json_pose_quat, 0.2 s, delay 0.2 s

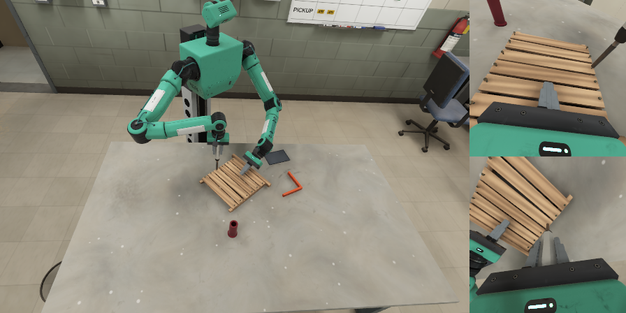R 462 -307 180, 0 -1 -100, -64 -77 0, 27. L 580 -218 42, 0 -83 -56, -100 0 0, 0. Base. Camera 1141 -926 1127, -46 51 -73, 69 72 8
{"right": {"position": [0.462, -0.307, 0.180], "rotation": [0.002, 0.940, -0.342, 0.003], "gripper": 0.027}, "left": {"position": [0.580, -0.218, 0.042], "rotation": [0.331, 0.624, -0.626, 0.332], "gripper": 0.000}, "base": [0.000, 0.000, 0.000]}

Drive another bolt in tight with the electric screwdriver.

{"right": {"position": [0.462, -0.307, 0.177], "rotation": [0.002, 0.940, -0.342, 0.002], "gripper": 0.014}, "left": {"position": [0.580, -0.217, 0.033], "rotation": [0.326, 0.628, -0.628, 0.324]}}
